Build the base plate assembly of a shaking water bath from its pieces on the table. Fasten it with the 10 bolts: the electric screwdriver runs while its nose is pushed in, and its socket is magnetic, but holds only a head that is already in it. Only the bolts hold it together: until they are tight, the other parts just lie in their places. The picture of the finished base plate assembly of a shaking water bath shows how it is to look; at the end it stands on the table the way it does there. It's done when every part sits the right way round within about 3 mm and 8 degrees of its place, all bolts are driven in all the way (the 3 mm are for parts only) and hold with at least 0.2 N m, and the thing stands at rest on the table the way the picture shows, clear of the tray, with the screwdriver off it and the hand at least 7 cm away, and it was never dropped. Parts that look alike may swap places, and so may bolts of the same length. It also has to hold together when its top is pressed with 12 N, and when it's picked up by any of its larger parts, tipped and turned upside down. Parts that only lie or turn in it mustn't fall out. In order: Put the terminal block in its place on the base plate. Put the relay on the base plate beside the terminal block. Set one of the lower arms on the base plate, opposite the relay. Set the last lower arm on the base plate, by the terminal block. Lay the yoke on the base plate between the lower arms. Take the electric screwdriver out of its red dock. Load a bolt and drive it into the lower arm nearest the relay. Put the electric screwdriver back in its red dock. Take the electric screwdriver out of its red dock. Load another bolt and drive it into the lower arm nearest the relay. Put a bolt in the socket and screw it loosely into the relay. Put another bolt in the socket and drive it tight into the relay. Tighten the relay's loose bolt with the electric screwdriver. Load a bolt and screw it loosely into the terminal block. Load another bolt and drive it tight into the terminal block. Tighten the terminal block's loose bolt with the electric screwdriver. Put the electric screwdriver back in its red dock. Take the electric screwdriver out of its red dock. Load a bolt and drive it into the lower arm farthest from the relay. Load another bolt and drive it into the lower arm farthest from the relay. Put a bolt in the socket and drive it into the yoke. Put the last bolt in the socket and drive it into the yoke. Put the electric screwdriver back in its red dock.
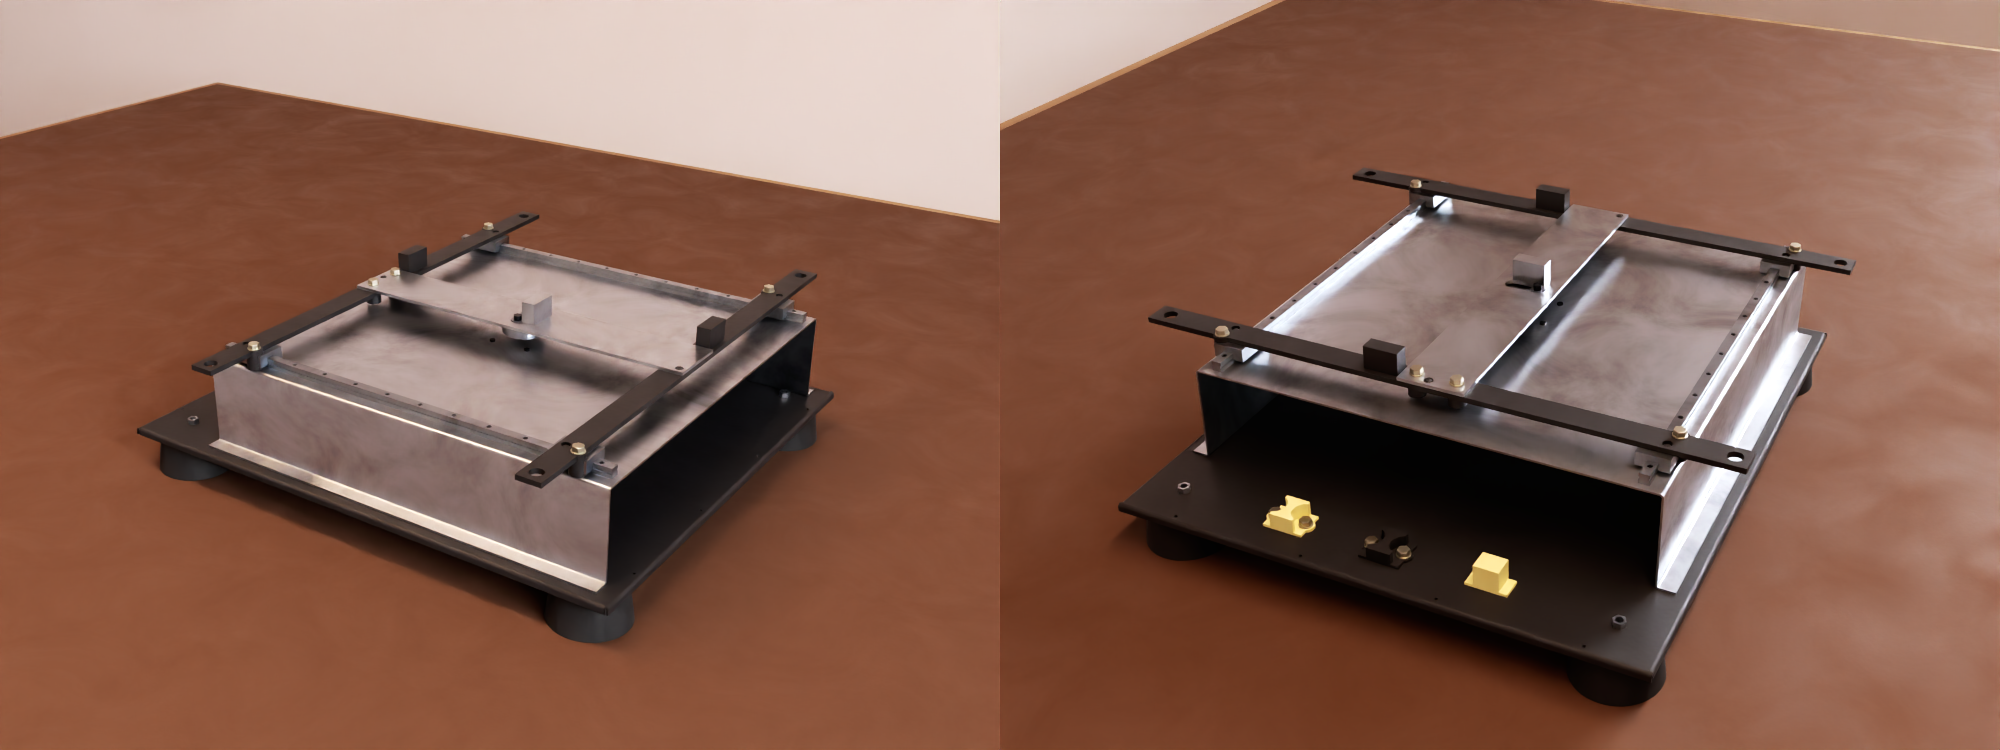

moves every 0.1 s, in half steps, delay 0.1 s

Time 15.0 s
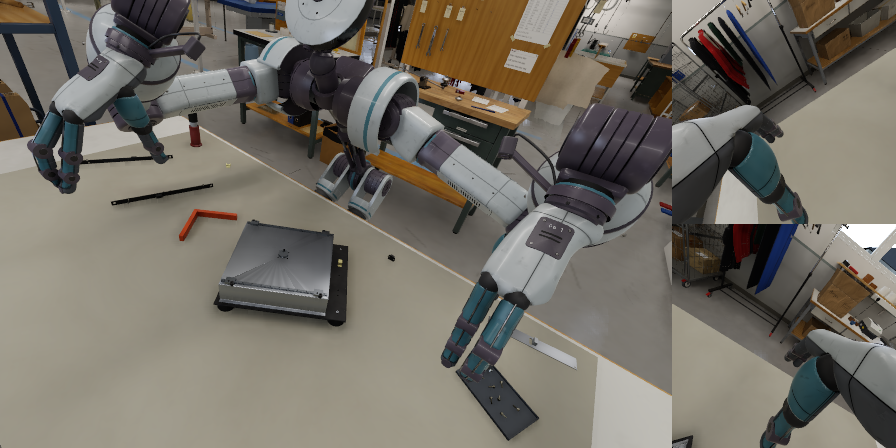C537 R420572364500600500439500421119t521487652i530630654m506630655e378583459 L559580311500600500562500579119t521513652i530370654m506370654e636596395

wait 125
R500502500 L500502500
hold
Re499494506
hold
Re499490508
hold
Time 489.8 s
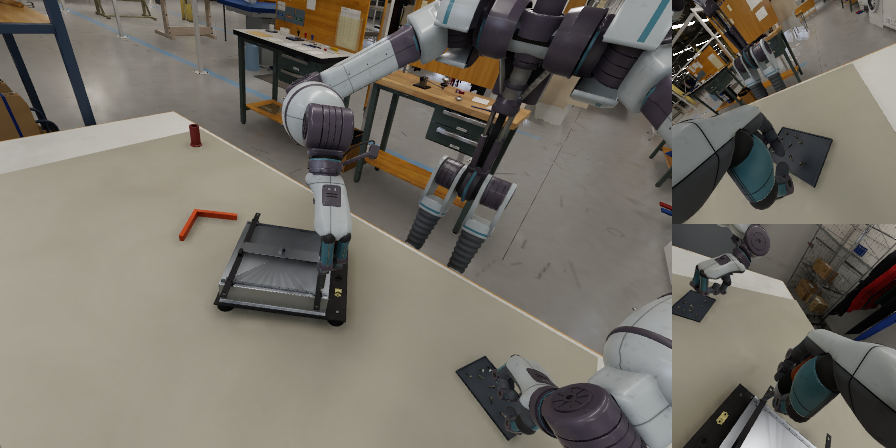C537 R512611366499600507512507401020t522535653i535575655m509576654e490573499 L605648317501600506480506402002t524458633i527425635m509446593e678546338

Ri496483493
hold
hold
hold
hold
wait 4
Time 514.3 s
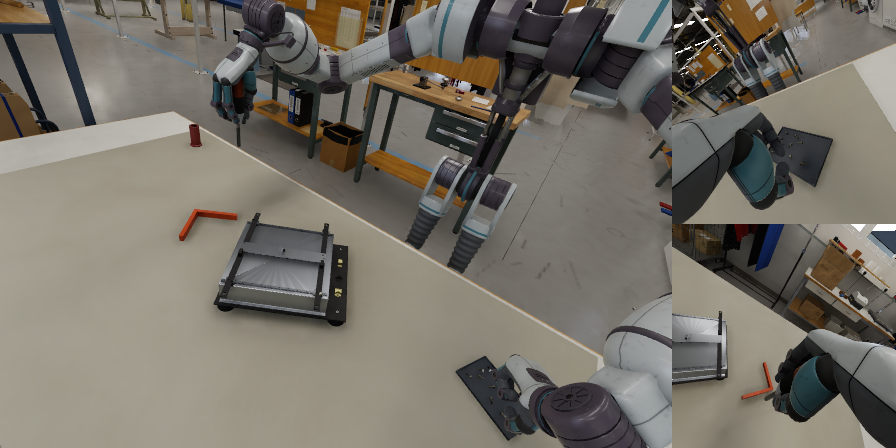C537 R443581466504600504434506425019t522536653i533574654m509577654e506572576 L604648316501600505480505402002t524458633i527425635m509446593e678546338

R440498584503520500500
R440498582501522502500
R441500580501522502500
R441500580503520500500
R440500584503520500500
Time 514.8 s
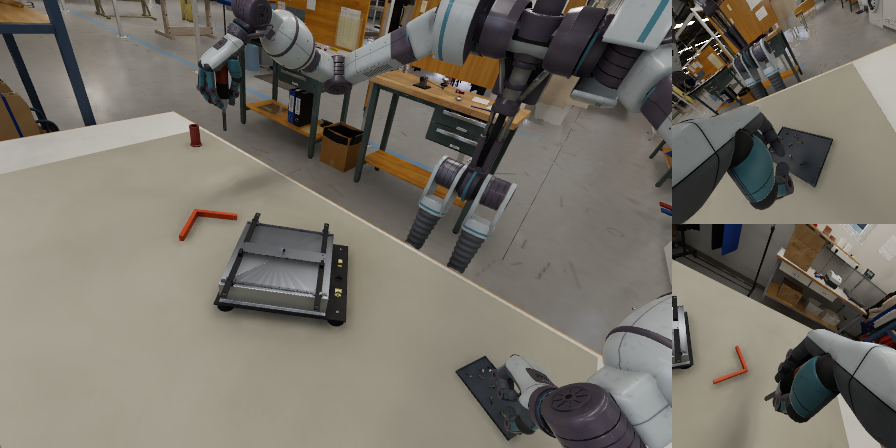C537 R426581490505600503420506440019t522536652i534574654m509577654e512573582 L605648317501600505480506402002t524458633i527425635m509446593e678546338

R438502586501522502500
R441504586501522502500
R439502587501522502500
R438502586501520502500
R438508583503520500500
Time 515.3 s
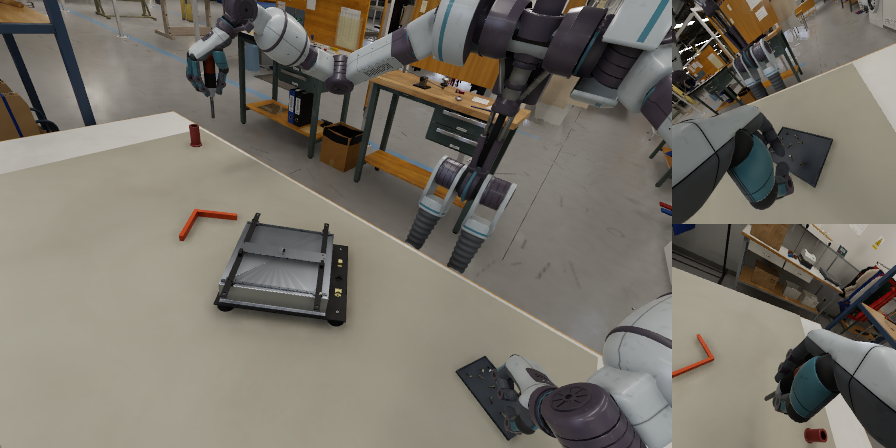C537 R410582514506600502410506457019t522536652i534574654m509577654e514572585 L605648317501600505480506402002t524458633i527425635m509446593e678546338

R438512583503520500500
R440518582501520502500
R441524580501522502500
R441530580501522502500
R443532579501520502500
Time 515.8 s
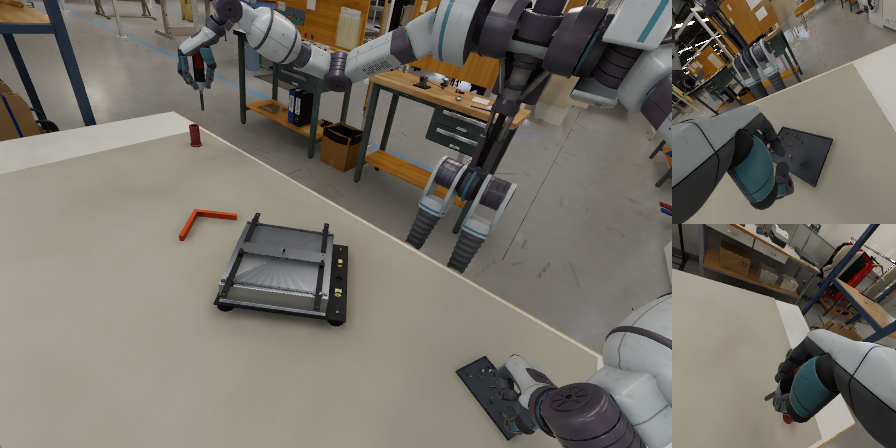C537 R395585534507600501404507473018t522536652i534573654m509577654e513570585 L604648317501600505480506402002t524458633i527425635m509446593e678546338

R446536579503518503500
R447538578503518503500m500489496
R447540578501520502500
R446540577501520502500
R450542571503518503500e481480492
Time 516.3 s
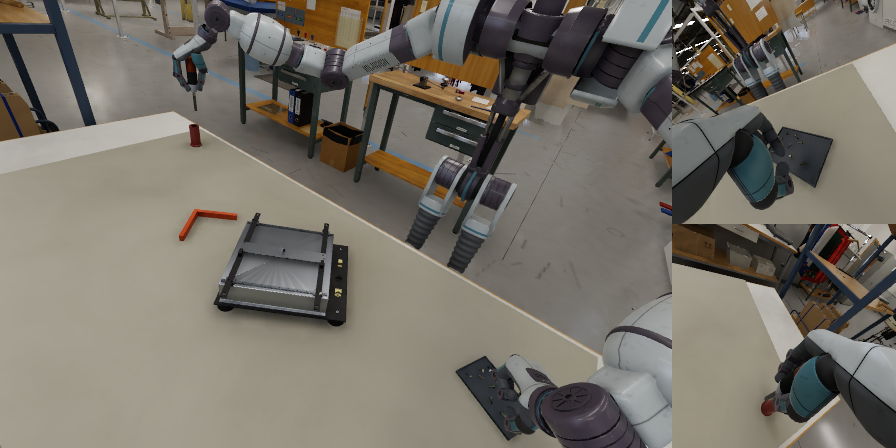C537 R380595557507600500401507491018t522536652i534573654m509577654e509567584 L605648317501600505480506402002t524458633i527425635m509446593e678546338

R458544557503514503500
R473540540503510503500t501523493
R491538518
R501526502
R503512497
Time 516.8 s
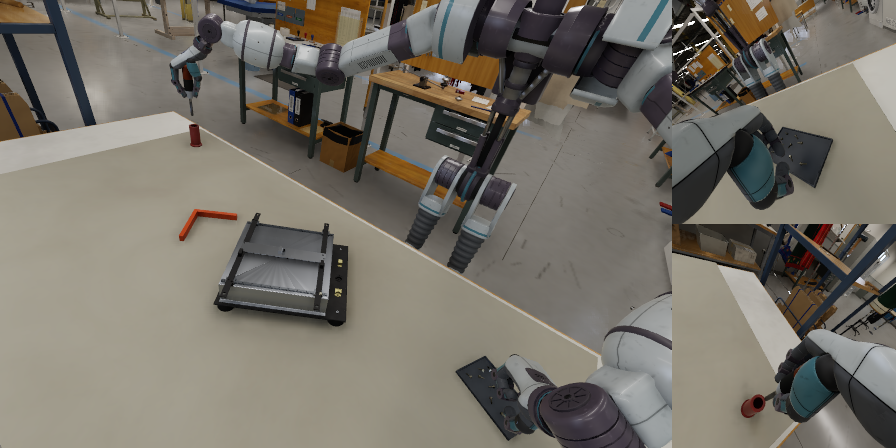C537 R369608573507600499400507505018t522536653i534573654m509577654e505564581 L605649317501600506480506402002t524458633i527425635m509446593e677546339

Ri498489496m499489495
hold
hold
hold
hold
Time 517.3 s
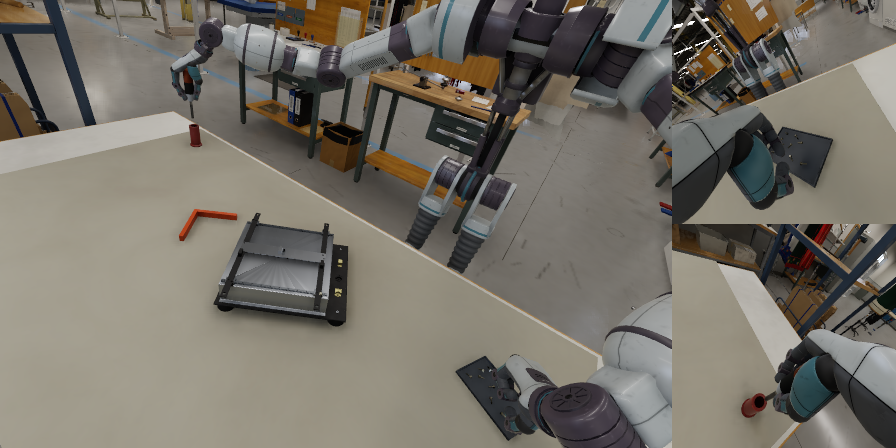C537 R370610572506600500400506505018t522536653i534573654m508577654e506566581 L605648317501600505480506402002t524458633i527425635m509446593e677546339

hold
hold
hold
hold
hold
hold
hold
hold
hold
hold
hold
hold
hold
hold
Rm500489495
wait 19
R502504499
R502514496500500497500
R501524494
R499526496
R500536497
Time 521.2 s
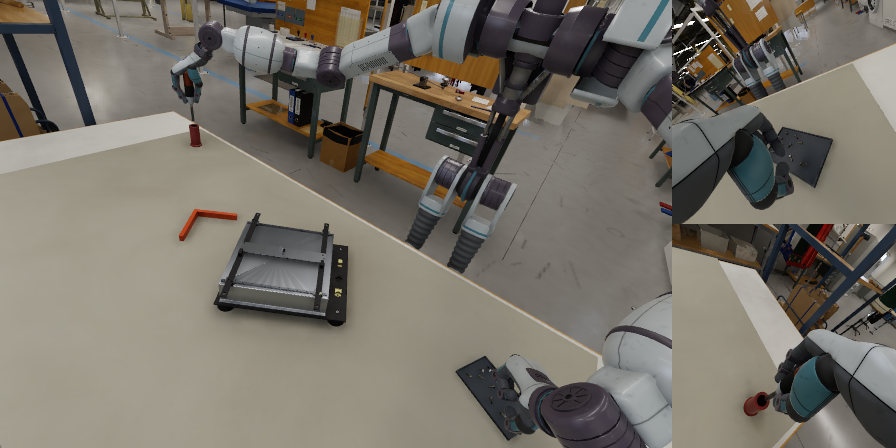C537 R370613572507600500400507505018t522536653i534573654m508577654e505566580 L605648317501600505480506402002t524458633i527425635m509446593e677546339

R500546497
R502554499
R503556500
R500546500
R500534500
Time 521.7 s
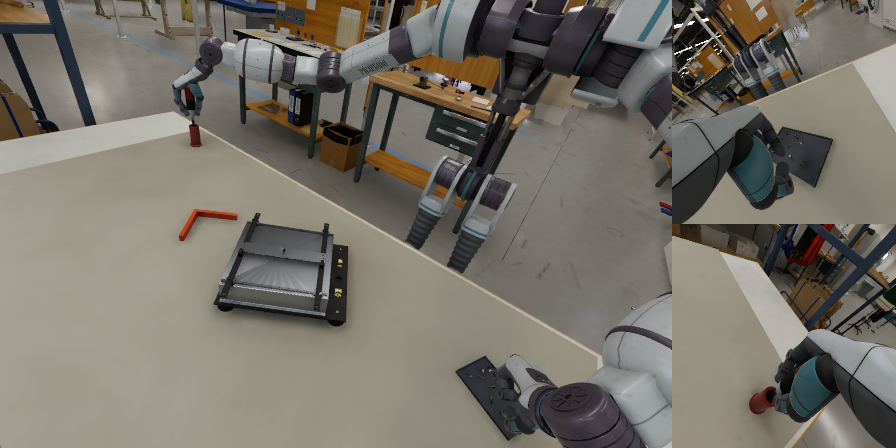C537 R370627571508600500400508505018t522536653i534573654m508577654e506570577 L605648317501600505480506402002t524458633i527425635m509446593e677546339

R500518500
hold
R500498500
Rt501523493
hold
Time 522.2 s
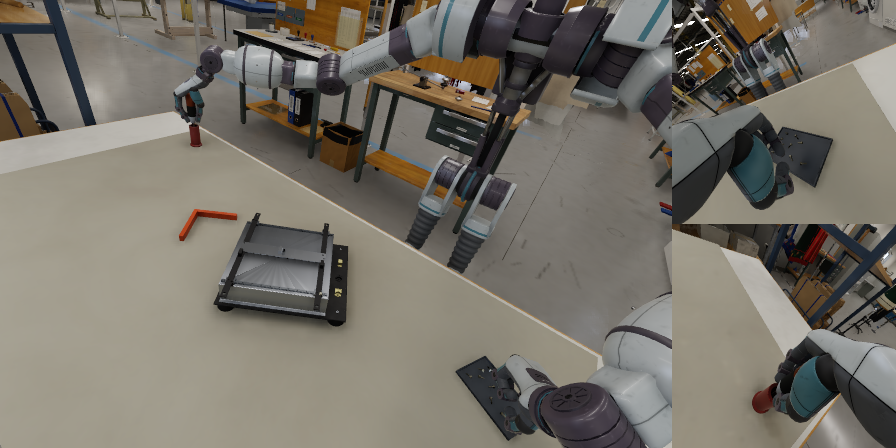C537 R370632571507600500400507505018t522536653i534573654m508577654e506572575 L605648317501600505480506402002t524458633i527425635m509446593e677546339

Ri498490497
R500498500
R500502500
R500504497502500499500
R500506497
R500506500
